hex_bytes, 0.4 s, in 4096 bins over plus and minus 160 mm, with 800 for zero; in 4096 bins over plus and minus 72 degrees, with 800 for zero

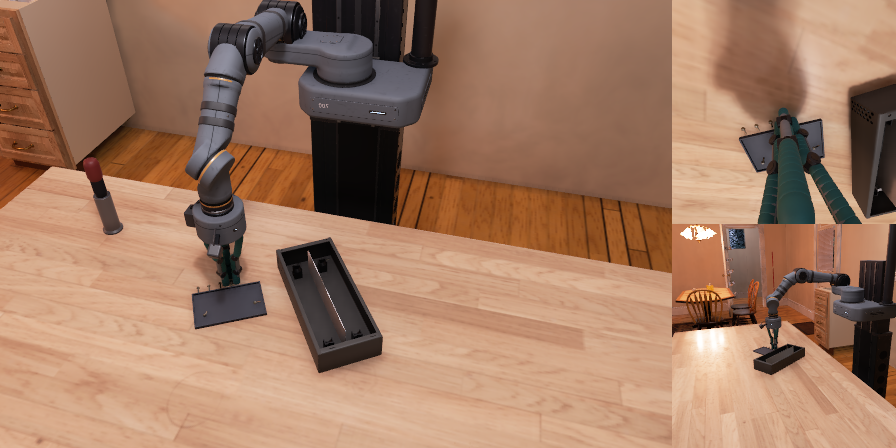R -236 871 859, 0 100 0, 71 0 70, 11. Base. Camera 886, 0 64 77, 100 1 0

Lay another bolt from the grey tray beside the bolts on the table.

79670D6FA8017FF749B5D800800800
